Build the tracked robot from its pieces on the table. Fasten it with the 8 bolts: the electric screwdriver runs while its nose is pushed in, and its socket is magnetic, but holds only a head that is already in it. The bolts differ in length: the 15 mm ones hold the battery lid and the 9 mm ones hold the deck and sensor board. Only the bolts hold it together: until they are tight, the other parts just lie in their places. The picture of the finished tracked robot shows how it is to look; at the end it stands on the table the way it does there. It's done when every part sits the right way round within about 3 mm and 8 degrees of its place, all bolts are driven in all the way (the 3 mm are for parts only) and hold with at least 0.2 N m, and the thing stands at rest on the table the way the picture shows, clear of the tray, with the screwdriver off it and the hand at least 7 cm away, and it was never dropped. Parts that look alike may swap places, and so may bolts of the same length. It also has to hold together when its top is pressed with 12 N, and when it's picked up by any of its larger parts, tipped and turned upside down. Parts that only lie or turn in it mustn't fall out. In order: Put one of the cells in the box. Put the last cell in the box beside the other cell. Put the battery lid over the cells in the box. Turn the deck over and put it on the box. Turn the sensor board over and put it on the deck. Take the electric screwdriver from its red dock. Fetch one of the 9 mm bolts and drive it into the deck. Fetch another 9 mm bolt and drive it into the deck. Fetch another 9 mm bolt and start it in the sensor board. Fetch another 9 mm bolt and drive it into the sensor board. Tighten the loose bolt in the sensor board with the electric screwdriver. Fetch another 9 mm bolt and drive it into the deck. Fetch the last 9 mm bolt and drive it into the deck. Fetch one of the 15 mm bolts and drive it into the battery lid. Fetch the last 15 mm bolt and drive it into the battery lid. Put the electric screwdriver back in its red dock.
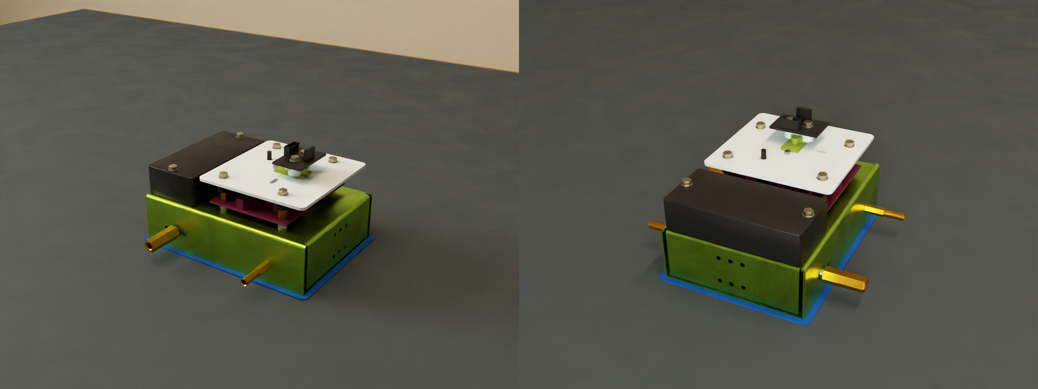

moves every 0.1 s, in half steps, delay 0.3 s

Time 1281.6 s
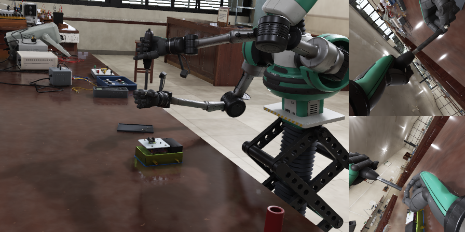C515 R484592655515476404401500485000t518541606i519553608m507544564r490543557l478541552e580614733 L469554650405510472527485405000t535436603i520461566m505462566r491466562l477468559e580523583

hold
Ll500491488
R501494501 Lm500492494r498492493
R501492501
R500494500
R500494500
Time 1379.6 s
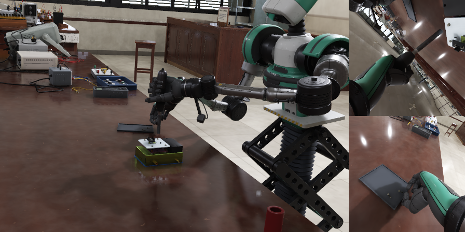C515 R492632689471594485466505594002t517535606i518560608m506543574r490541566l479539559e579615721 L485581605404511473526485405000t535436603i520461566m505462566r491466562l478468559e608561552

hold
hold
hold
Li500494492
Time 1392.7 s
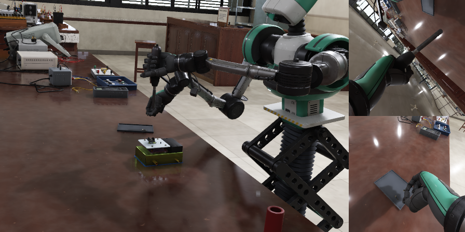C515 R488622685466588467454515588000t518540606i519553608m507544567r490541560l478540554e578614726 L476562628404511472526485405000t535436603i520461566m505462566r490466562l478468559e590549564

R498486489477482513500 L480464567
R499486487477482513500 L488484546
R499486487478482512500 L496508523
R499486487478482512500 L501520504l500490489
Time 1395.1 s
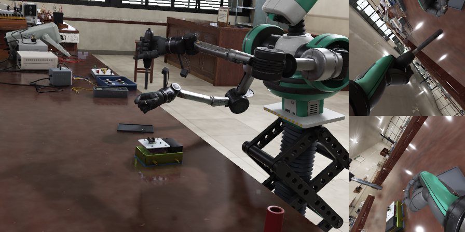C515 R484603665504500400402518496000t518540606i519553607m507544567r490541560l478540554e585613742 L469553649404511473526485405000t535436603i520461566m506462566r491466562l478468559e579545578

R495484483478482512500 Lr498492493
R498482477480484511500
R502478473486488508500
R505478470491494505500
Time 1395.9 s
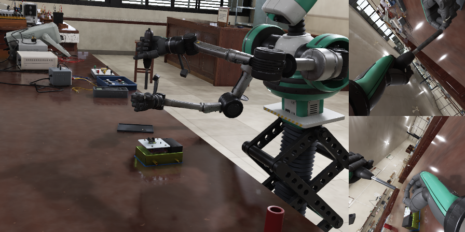C515 R484596657526476406404500473000t518540606i519553607m507544567r490541560l478540554e577614727 L469554649404511473526485405000t535436603i520461566m506462566r490466562l478468559e579545579

hold
Li500493493r499492492l499491488
hold
hold
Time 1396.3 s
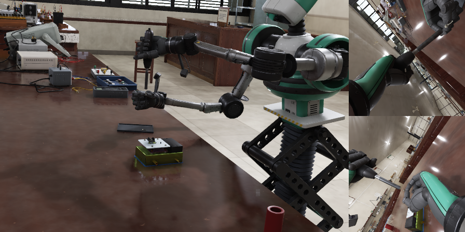C515 R485593654526476406404500473000t518540606i519553607m507544567r490541560l478540554e577614726 L469554649404511473526485405000t535436603i520461566m506462566r490466562l478468559e579545579

hold
hold
Li501494492
hold
hold
Lr500492493
hold
Ll500491488
hold
hold
hold
Lr499492493
Li500494492m499492493
hold
Lr498492493
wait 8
Lr499492492
Lm500492494
Ll501490488
hold
hold
hold
hold
Lr500492493l500491488
hold
hold
R500498500500494500500t500502499i501497498r500500499 Ll499491489
R500498500500486500500i501496498m500501499r500501499l501500499
R499498499500480500500t500503499m500501498r500501498 Lr499492493
R499498499500474500500l500501499
R497496500500474500500m500500498l500501499
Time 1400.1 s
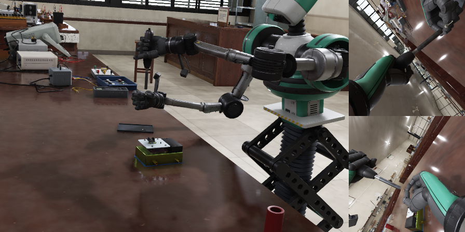C515 R485593654529476407404500470000t518540606i519553607m507544567r490541560l478540554e575613726 L469553649404511473526485405000t535436603i520461566m505462566r491466562l478468559e579545579

R499496501500476500500r500500499
R500498500500482500500 Li500494491
Lr498492492
Lm500493493
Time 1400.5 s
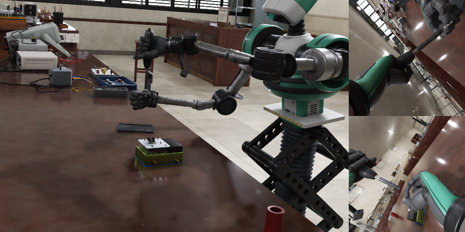C515 R485593654543476413410500456000t518540606i519553608m507544565r490542558l478541553e568610726 L469553649404511473526485405000t535436603i520461566m505462566r491466562l478468559e579545578

R501498499501500501500
Ll500491488
hold
hold
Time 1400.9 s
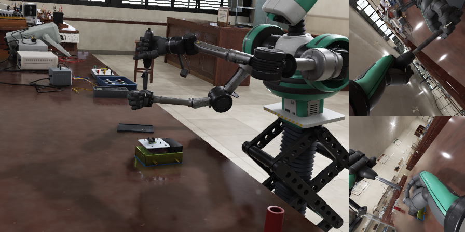C515 R485593654550476417414500449000t518540606i519553608m507544564r490542558l478541552e564608725 L469553649404511473526485405000t535436603i520461566m505462566r490466562l478468559e579545579

Li501494492r499492493
hold
hold
Lm500492494
hold
hold
Li500494492
hold
hold
hold
hold
hold
Lr500492493
hold
hold
Lr499492493
hold
hold
hold
hold
hold
hold
Lm499492494
hold
hold
Lr498492493
hold
hold
hold
hold
hold
Lr499492493
Lm500492494
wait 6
Lr500492493
hold
hold
hold
hold
Lm500493493
hold
Lr499492493
hold
hold
hold
Lm500492494r498492493
hold
hold
Rt501503499
hold
Li500493493
hold
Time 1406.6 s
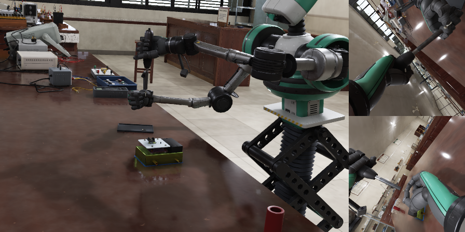C515 R485593654550476417414500449000t518540606i519553608m507544564r490542558l478541552e564608725 L469553649404511473526485405000t535436603i520461566m506462566r490466562l478468559e579545578

hold
Lr499492492
hold
hold
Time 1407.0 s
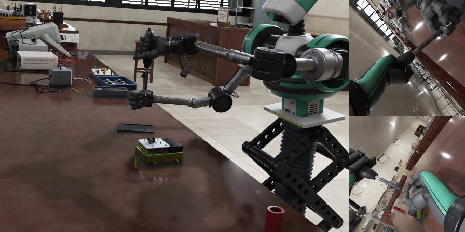C515 R485593654550476417414500449000t518540606i519553608m507544564r490542558l478541552e564608725 L469553649404511473526485405000t535436603i520461566m506462566r490466562l478468559e579545578

Li501494492
hold
hold
hold
hold
Li500494492
Lr500492493
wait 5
Lr499492493
Lm499492493
hold
hold
Lr498492493
hold
Rt500503498
hold
hold
hold
hold
Lr499492492
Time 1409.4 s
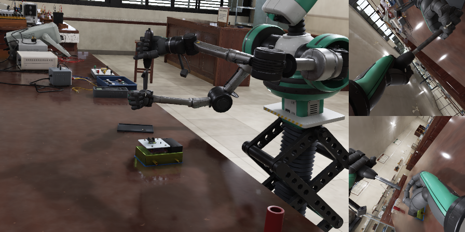C515 R485593654550476417414500449000t518540606i519553608m507544564r490542558l478541552e564608725 L469553649404511473526485405000t535436603i520461566m505462566r490466562l478468559e579545578

hold
hold
Lm500492494
Li500494491
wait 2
R500496500500498500500
R500492500500494500500 Lr500492493
R499490499500494500500
R501492499500494500500
R501492499 Ll500490489
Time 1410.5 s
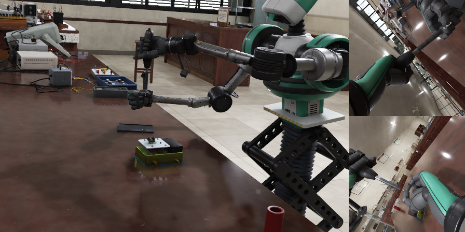C515 R485593654551476417415500448000t518540606i519553608m507544564r490542558l478541552e563607725 L469553649404511473526485405000t535436603i520461566m505462566r490466562l478468559e579545578

R500494500500500500500
R503494500500508500500 Li501494492r499492493
R503494500500514500500
R504492502500514500500
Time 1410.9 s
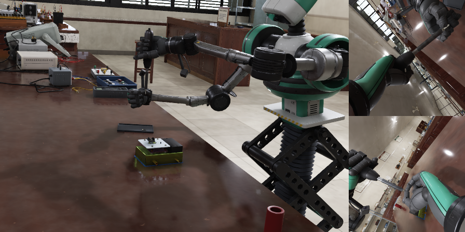C515 R485591653553476419416500445000t518540606i519553608m507544564r490542558l478541552e561606725 L469554649404511473526485405000t535436603i520461566m505462566r491466562l478468559e579545579

R503492503500510500500
R501494501
R499496499500496500500
R499496499500488500500
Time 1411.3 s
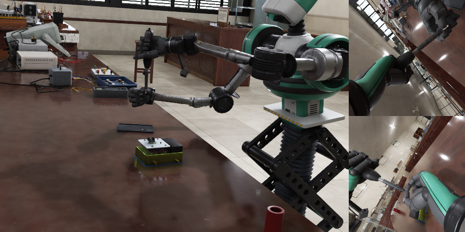C515 R485590654546476414412500453000t518540606i519553608m507544564r490542558l478541552e566609726 L469553649404511473526485405000t535436603i520461566m505462566r491466562l478468559e579545579

R499498499499482501500 Li500494492r498492493
R501498499499480501500
R501498499500482500500
R500496500500484500500 Lm500493493l500491488
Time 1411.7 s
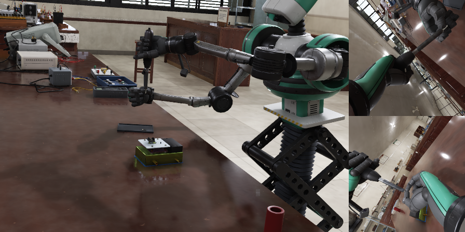C515 R485590653552476418415500447000t518540606i519553608m507544564r490542558l478541552e562607725 L469553649404511473526485405000t535436603i520461566m505462566r491466562l478468559e579545578

R500496500500486500500
R500496500501496501500 Lr499492492
R501498501501506501500
R503498503500514500500
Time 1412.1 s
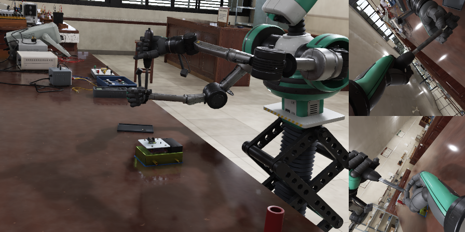C515 R485589654561475425422499437000t518540606i519553608m507544564r490542558l478541552e556602723 L469553649404511473526485405000t535436603i520461566m506462566r490466562l478468559e579545579

R501498501500518500500e529518517
R501498501500516500500
R501498501500512500500
R501500501500502500500
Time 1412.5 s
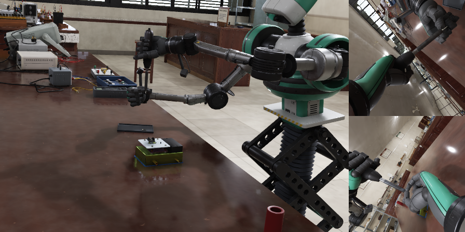C515 R485589654556476421418499442000t518540606i519553608m507544564r490542558l478541552e559604724 L469553649404511473526485405000t535436603i520461566m506462566r490466562l478468559e579545579

R501502501500496500500 Lm500492494l499491488
R501504501500494500500
R500508500
R501512499
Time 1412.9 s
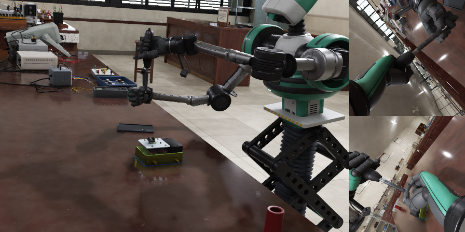C515 R485589654552476418415499447000t518540606i519553608m507544564r490542558l478541552e562606726 L469553649404511473526485405000t535436603i520461566m506462566r490466562l478468559e579545579

R503514500 Lr500492493
R503512500
R500510500
R500506500
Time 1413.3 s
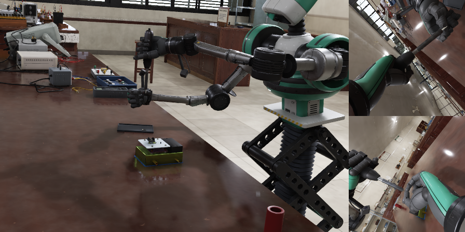C515 R485592654554476419417499445000t518540606i519553608m507544564r490542558l478541552e561606726 L469554649404510472526485405000t535436603i520461566m506462566r491466562l478468559e579545579

Rt500503499 Lr499492493
R501500499i500498499r500501499
Ll500491488
Rt500503498
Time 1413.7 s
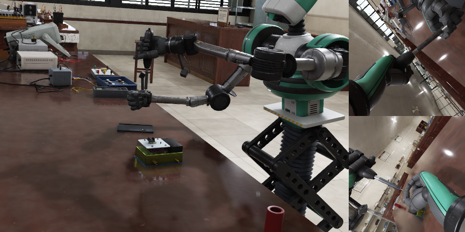C515 R485593654554476419416500445000t518541606i520551607m507544564r490542558l478541552e561606725 L469553649404510472526485405000t535436603i520461566m506462566r491466562l478468559e579545579

R501498501
hold
hold
hold
Lr498492493
